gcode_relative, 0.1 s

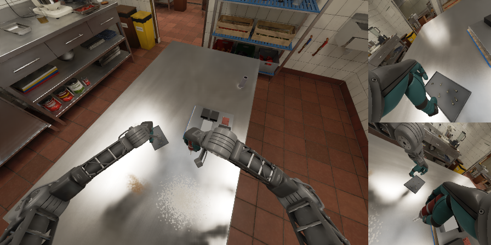R 432 -34 943, -3 -1 -100, 80 60 -3, 27, tips 15 25 124, 24 66 125, 6 67 125, -10 43 56. L 544 185 835, 1 0 -100, -99 -13 -1, 33, tips 16 -12 114, 16 -75 108, 6 -44 74, -10 -40 66. Base. Head 0 58. Camera 228 0 1477, 52 0 -85, 0 -100 0

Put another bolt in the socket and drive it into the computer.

T1 G91 G1 X0.0 Y0.0 Z0.0 A0.0 B0.0 C0.0 S12.2
T2 G91 G1 X-0.7 Y-1.4 Z-1.2 A0.0 B-0.3 C3.7 S17.8
T2 M100 (thumb) 0.5 -5.2 0.4
T2 M100 (index) 0.2 4.9 0.7
